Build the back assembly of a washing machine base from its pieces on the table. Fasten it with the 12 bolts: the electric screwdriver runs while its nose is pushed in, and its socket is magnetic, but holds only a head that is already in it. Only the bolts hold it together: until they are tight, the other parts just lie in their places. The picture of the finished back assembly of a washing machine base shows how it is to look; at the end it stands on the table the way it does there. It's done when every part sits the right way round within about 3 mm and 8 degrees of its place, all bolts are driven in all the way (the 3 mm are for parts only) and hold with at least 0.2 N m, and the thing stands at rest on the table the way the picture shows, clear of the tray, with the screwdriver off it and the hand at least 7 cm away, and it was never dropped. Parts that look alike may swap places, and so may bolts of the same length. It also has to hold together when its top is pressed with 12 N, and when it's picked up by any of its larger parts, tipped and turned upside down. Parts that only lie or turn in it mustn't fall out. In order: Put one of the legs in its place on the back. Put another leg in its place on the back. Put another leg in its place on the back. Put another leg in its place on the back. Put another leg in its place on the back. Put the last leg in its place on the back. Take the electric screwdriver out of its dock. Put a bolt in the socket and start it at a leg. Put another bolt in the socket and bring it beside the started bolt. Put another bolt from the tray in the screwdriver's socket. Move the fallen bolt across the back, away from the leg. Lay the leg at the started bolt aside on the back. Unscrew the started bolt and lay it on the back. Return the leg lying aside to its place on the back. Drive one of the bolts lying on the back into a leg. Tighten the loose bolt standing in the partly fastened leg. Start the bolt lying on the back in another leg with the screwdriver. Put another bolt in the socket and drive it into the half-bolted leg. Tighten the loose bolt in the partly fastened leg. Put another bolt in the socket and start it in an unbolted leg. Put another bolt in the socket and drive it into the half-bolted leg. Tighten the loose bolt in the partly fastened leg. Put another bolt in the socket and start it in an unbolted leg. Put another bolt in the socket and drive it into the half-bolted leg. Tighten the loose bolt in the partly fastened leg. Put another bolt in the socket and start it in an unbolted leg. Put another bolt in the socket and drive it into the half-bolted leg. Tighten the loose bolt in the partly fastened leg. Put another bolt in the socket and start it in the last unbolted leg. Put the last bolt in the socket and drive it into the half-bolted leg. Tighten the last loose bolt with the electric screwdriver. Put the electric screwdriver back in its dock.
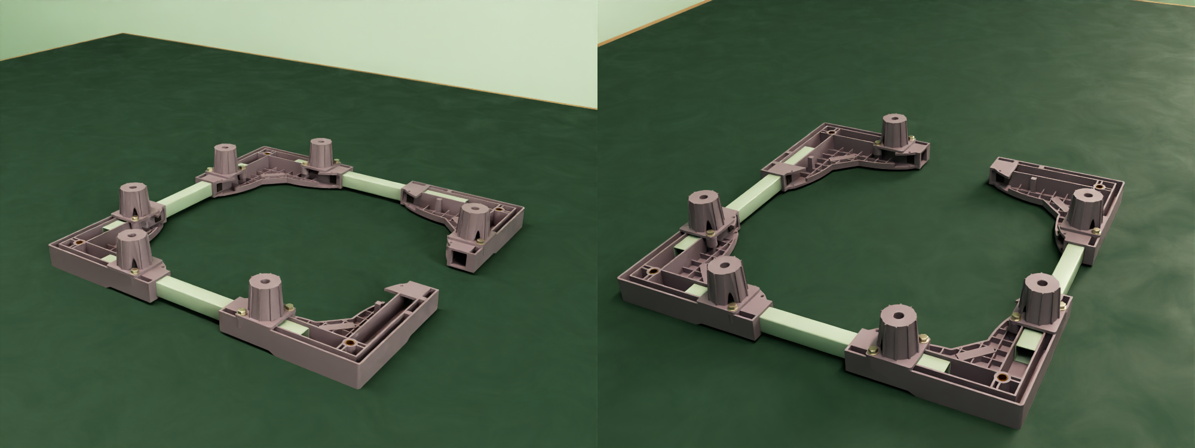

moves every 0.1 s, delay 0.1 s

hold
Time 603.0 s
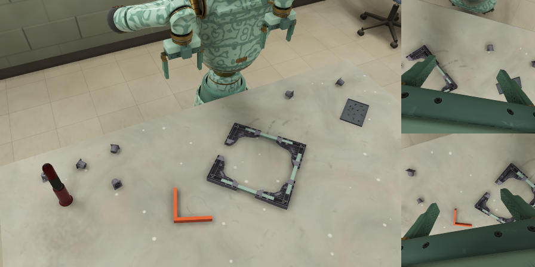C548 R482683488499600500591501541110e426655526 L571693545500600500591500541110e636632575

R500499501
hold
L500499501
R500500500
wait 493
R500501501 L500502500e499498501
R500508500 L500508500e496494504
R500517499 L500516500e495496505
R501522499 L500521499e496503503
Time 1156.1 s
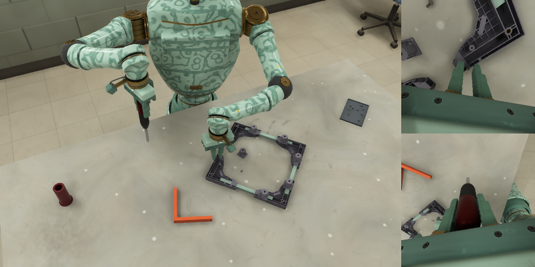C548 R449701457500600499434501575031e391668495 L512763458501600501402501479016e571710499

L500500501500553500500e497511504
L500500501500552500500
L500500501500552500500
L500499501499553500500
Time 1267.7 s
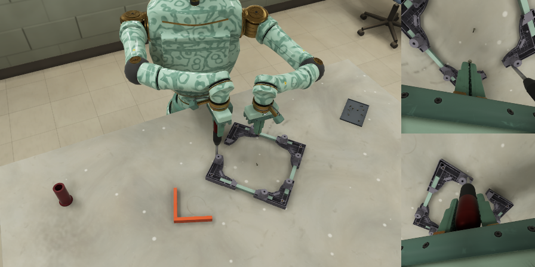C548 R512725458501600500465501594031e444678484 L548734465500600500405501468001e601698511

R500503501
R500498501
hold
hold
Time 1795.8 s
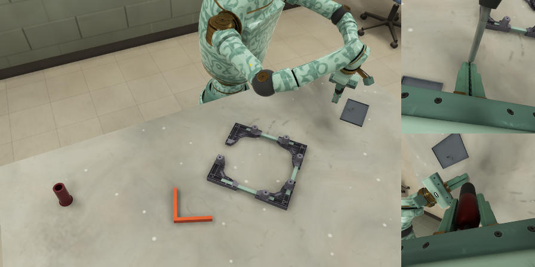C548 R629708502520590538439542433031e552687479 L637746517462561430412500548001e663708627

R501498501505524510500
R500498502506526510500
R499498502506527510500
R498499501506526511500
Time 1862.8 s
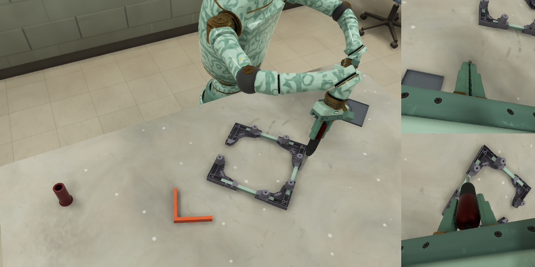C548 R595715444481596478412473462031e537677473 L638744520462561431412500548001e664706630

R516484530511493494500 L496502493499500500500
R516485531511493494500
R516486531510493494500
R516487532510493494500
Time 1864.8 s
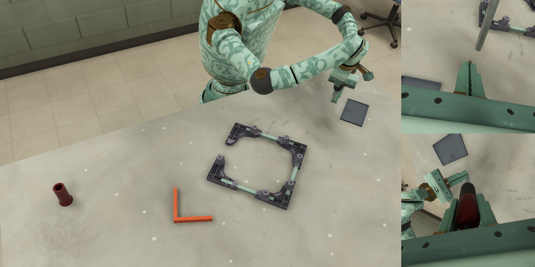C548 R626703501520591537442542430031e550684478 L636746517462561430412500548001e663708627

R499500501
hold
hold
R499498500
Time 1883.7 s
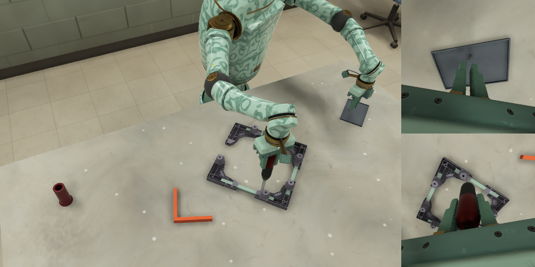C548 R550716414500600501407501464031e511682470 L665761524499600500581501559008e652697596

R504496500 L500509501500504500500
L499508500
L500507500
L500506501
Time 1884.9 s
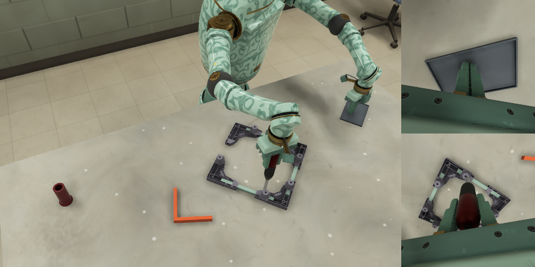C548 R552715414500600501407501464031e513682470 L665768524499600499584501554001e650701595

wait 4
L500500501
L500498501
L500494502
L500487502e502490501
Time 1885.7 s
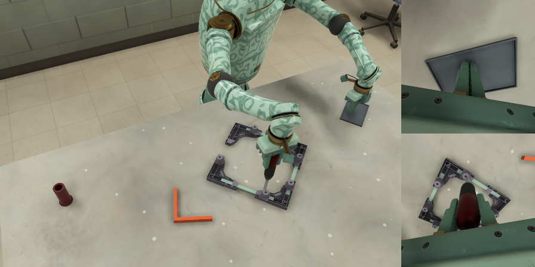C548 R552715414500600501407500464031e513682470 L665768524499600499584501554001e651701595

L499481501
L498478500
L499479500
L500483500
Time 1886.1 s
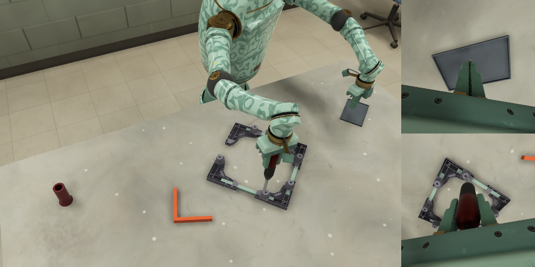C548 R552715414500600501407501464031e513681470 L665760524499600499584501554001e652697596

L499489501
L499493501
hold
hold
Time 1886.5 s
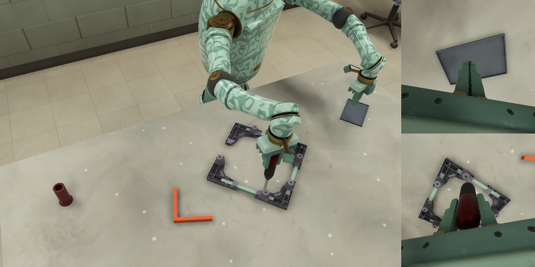C548 R552715414500600501407501464031e513681470 L665755525499600499584501554001e653694597

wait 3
R500500501
R500502501
R499503501
R499503500
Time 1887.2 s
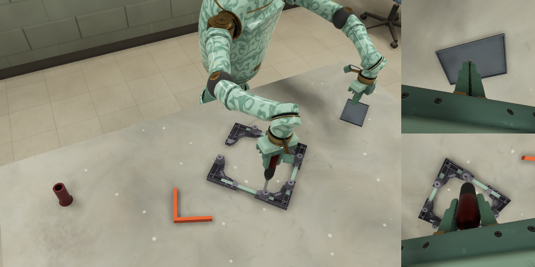C548 R552715414500600501407500464031e513682470 L665756525499600499584501554001e653694597

R500503501
R500503501
R500502501
R499498501
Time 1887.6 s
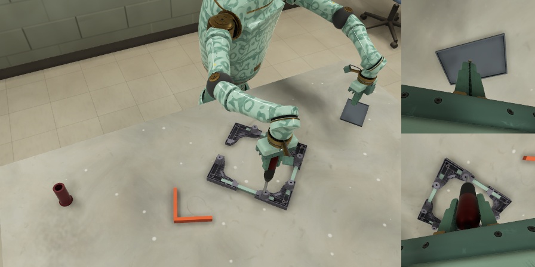C548 R552718414500600501407500464031e513683470 L665756525499600499584501554001e653694597

hold
hold
R500498501
hold
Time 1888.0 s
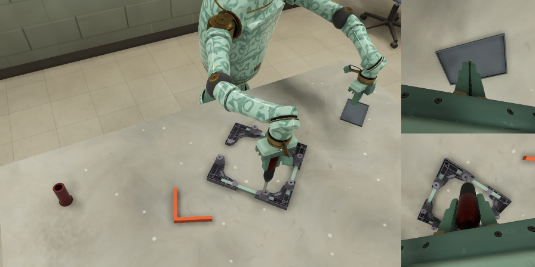C548 R552718414500600501407501464031e512683470 L665756525499600499584501554001e653694597

hold
hold
hold
hold
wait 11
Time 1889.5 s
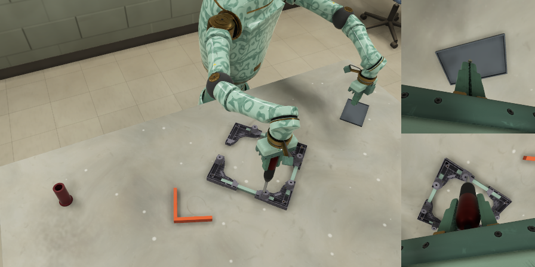C548 R552718414500600501407501464031e512683470 L665756525499600499584501554001e653694597

hold
hold
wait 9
R500496500
R499495500
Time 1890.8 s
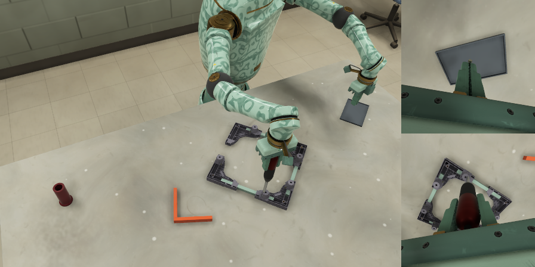C548 R552718414500600501407500464031e512683470 L665756525499600499584501554001e653694597

R497495499
R494496499
R494497499
R495498499
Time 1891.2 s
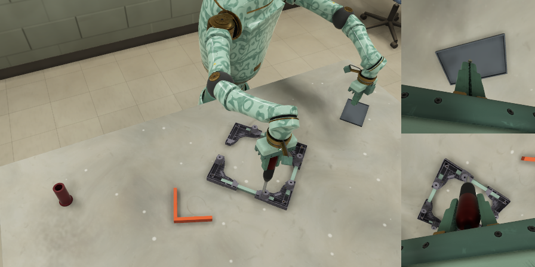C548 R551716413500600501407501464031e513682470 L665756525499600499584501554001e653694597

hold
hold
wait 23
R499501501
R499503501
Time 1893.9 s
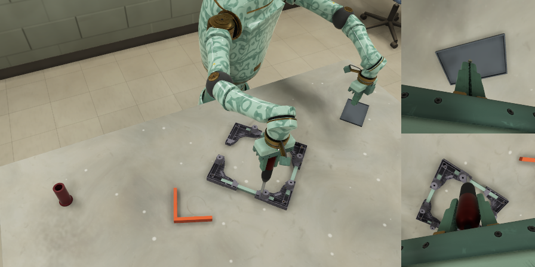C548 R550716413500600501407501464031e512682470 L665756525499600499584501554001e653694597

R499503501
R500503501
R500503500
R499504500
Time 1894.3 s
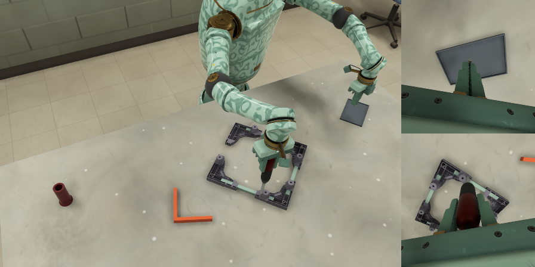C548 R549718413500600501407500464031e511683470 L665756525499600499584501554001e653694597

R499504501
R499503502
R500502502
R500503501
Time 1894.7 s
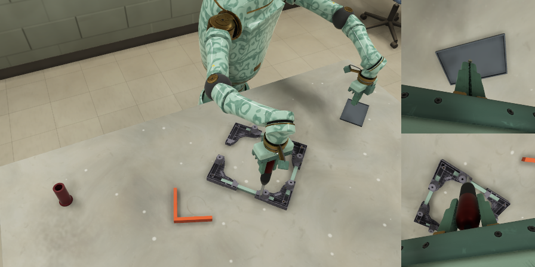C548 R549721413500600501407501464031e511684470 L665756525499600499584501554001e653694597

R501503501
R501503501
R500503501
R499502501
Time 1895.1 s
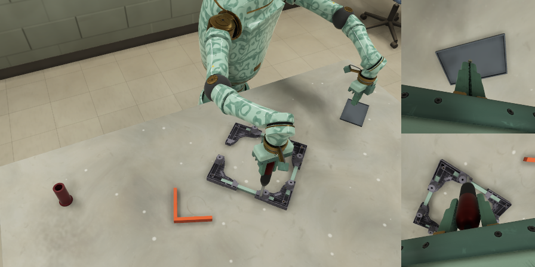C548 R550723413500600501407500464031e511685470 L665756525499600499584501554001e653694597

R499500501
hold
hold
hold
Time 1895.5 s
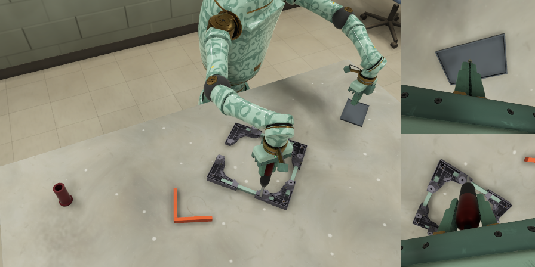C548 R550724413500600501407501464031e510686470 L665756525499600499584501554001e653694597

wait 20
R500498500
hold
hold
hold
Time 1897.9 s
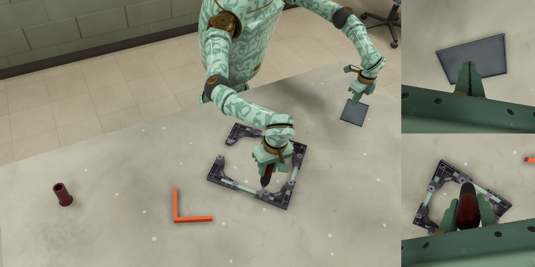C548 R550724413500600501407501464031e511686470 L665756525499600499584501554001e653694597

hold
R499498502
R499498501
hold
hold
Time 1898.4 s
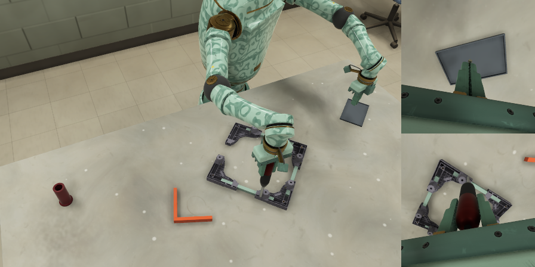C548 R549724413500600501407500464031e510686470 L665756525499600499584501554001e653694597

hold
R500498501
hold
R501499501
R500499501
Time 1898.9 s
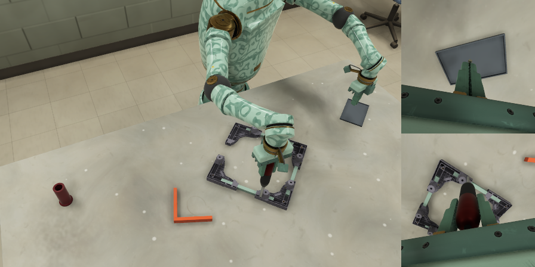C548 R550724413500600501407500464031e511686470 L665756525499600499584501554001e653694597

hold
hold
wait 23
R499498502
hold
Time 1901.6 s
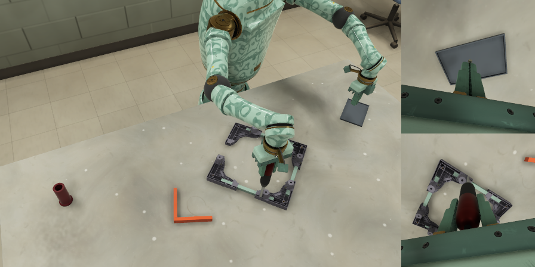C548 R550724413500600501407501464031e511686470 L665756525499600499584501554001e653694597

R500498502
R500498503
R500498503
R500498502
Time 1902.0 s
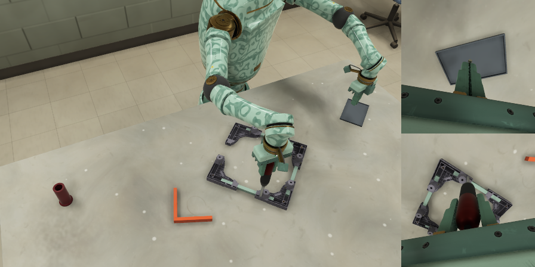C548 R550724414500600501407500464031e510686470 L665756525499600499584501554001e653694597

hold
hold
hold
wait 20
R499498502
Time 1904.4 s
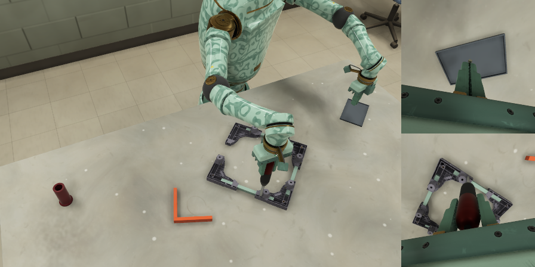C548 R550724414500600501407501464031e509686470 L665756525499600499584501554001e653694597

hold
R499499500
hold
R501499500
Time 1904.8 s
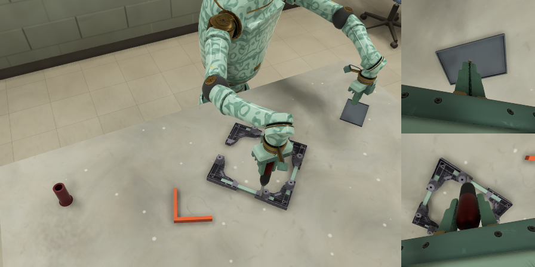C548 R550724414500600501407500464031e509686471 L665756525499600499584501554001e653694597

hold
R500499502
hold
R499499501
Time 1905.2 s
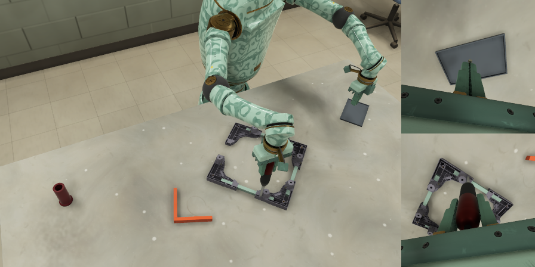C548 R550725414500600501407500464031e509686471 L665756525499600499584501554001e653694597

hold
R499499500
hold
R500499501
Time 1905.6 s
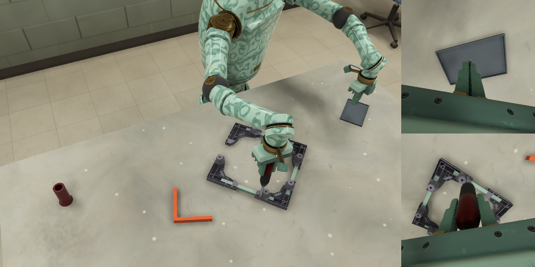C548 R550725414500600501407501464031e509686471 L665756525499600499584501554001e653694597

hold
R500499501
R500500501
R499500501
hold
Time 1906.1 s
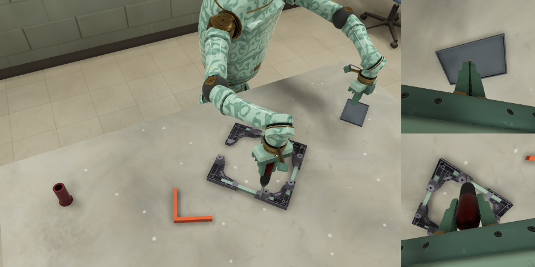C548 R550725414500600501407500464031e509687471 L665755525499600499584501554001e653694596

R499499500
hold
R500499500
R501499501
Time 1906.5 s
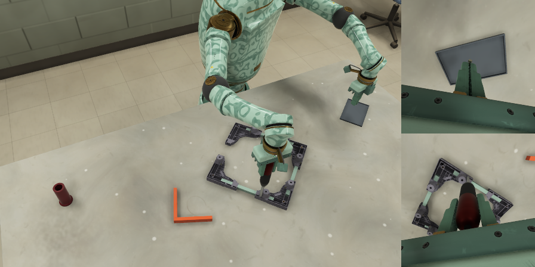C548 R550725414500600501407501464031e509687471 L665756525499600499584501554001e653694597

hold
R500499502
hold
R499499501
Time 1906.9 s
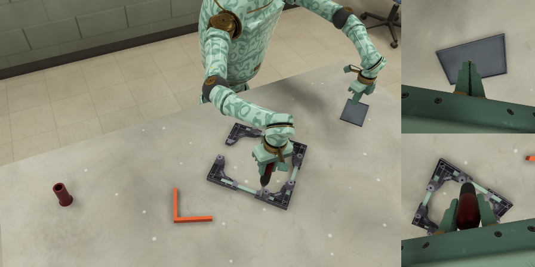C548 R550725414500600501407500464031e509687471 L665756525499600499584501554001e653694596

R499498500
hold
R500499501
hold
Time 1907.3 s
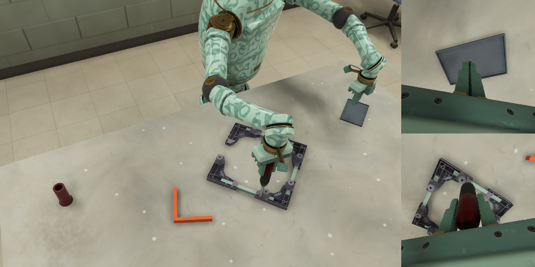C548 R550725414500600501407500464031e509687471 L665756525499600499584501554001e653694597

hold
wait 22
R500500501
R500502501
hold
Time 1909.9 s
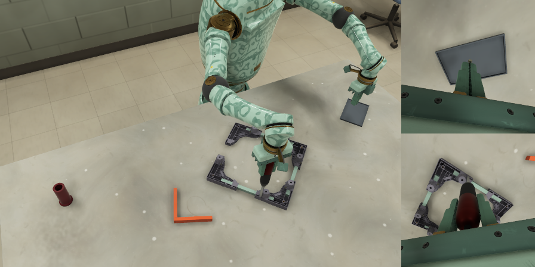C548 R550725414500600501407500464031e509687471 L665755525499600499584501554001e653694597

R499503500
hold
hold
hold
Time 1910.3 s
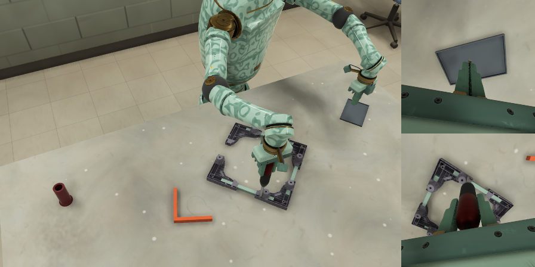C548 R550726414500600501407500464031e509687471 L665755525499600499584501554001e653694596

hold
hold
hold
hold
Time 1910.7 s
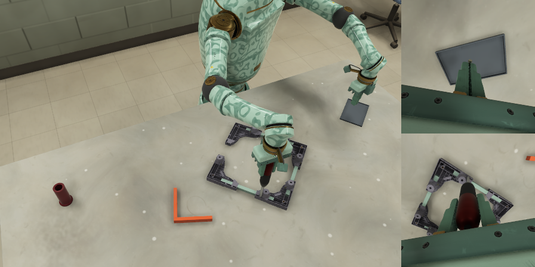C548 R550726414500600501407500464031e509687471 L665755525499600499584501554001e653694596

hold
hold
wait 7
R500500501
R500499501
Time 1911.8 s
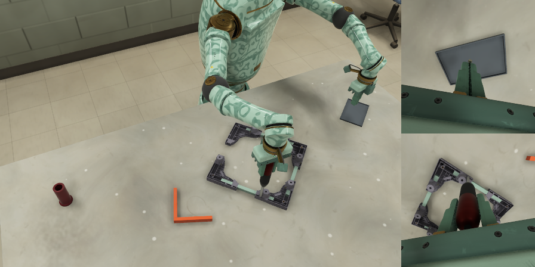C548 R550725414500600501407500464031e509687471 L665755525499600499584501554001e653694597

hold
R500500501
hold
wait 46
L499499500500499500500
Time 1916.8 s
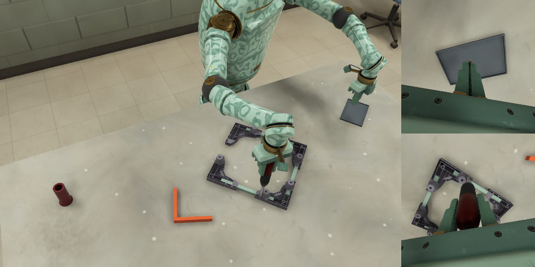C548 R550725414500600501407500464031e509687471 L665755525499600499584501554001e653694597

L498498500498495501500
R499501500500500499500 L496497500496489503500
R495502501499500495500 L492496501493481506500
R490502502499500492500 L489494501491473509500
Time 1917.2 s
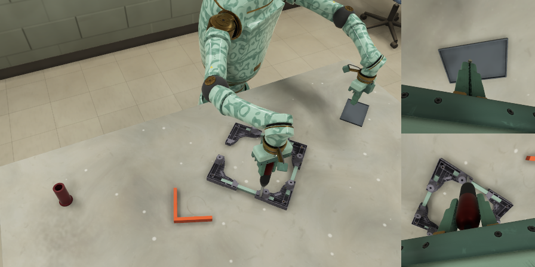C548 R549725414501600501407501464031e509687471 L664755525497600495577506563001e654694598

R486501502498501488500 L487492501490468512500
R484502503498500487500 L487491501490465514500
R484503503498500486500 L487491502491465516500
R484504503498500486500 L487491502491465518500
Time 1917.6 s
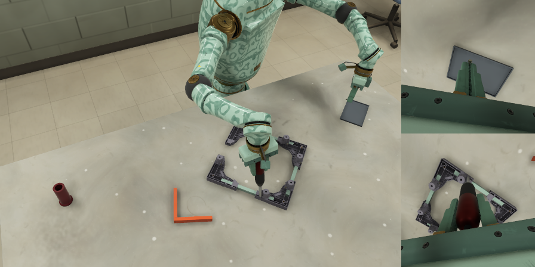C548 R543726415519598498408516464031e495688473 L658752525486596476535528590001e660695609

R483505503498500487500 L486491502492466520500
R484505503498500488500 L487491502493467522500
R487504503499500491500 L487491501495469524500
R491503503499500494500 L487490501496469525500
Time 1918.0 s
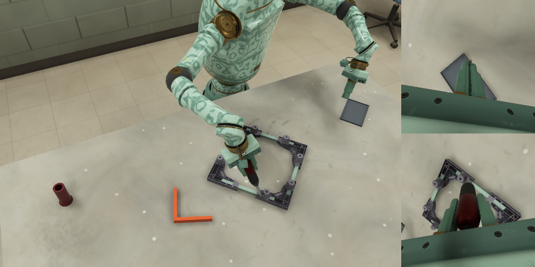C548 R536728416539592494414534463031e478685479 L652748526476586456477539589001e664698621

R495501502 L487490502497470527500
R497498502500500500500 L488489502497472528500
R498497501 L487491500498475528500
R498495501 L486492498498478526500
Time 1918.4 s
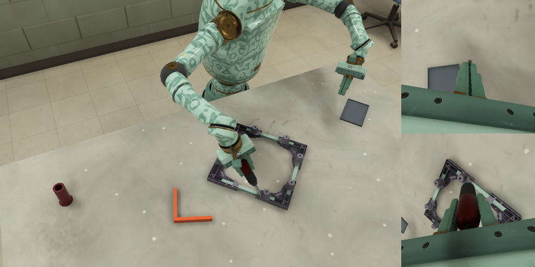C548 R534728417542590493415537463031e474682482 L646744527467572439428522566001e666702631

R499492500 L487496494499484520500
R500489500500500501500 L487501489499490514500
R503485500501500503500 L487505484499495507500
R505482500501500505500 L489508483500498503500
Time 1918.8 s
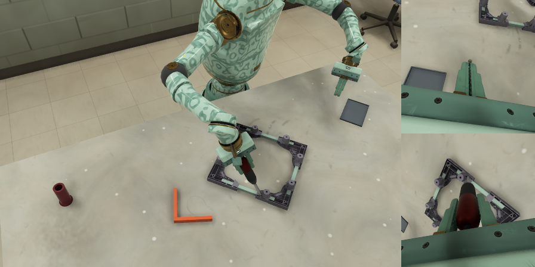C548 R534725417540591494414536463031e474682482 L640743523462561430412501548001e665706634

R504483501 L492506487
R503487502 L495504492
R507487507501498500500
R514486514501497501500
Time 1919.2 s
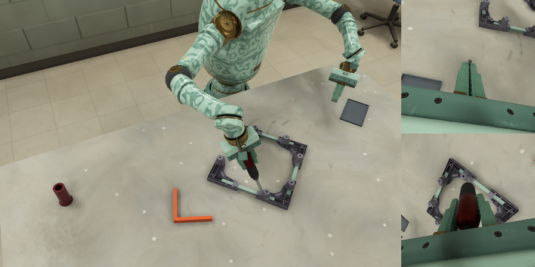C548 R536719417537593495413533463031e478683480 L637745518462561430412500548001e663708628

R522486521501496501500
R527487526502495501500
R531488529503494501500
R533489530503493501500
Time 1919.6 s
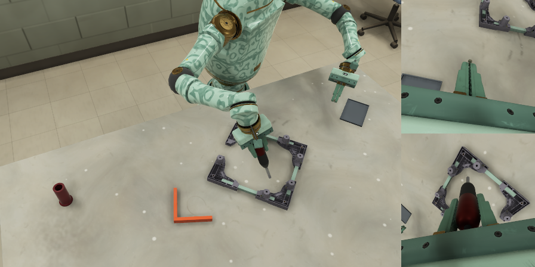C548 R546714427535594500415531458031e481684478 L637746518462561430412500547001e663708628

R534490532504493501500
R534490533504494501500
R534491532503494501500
R534491532503493500500
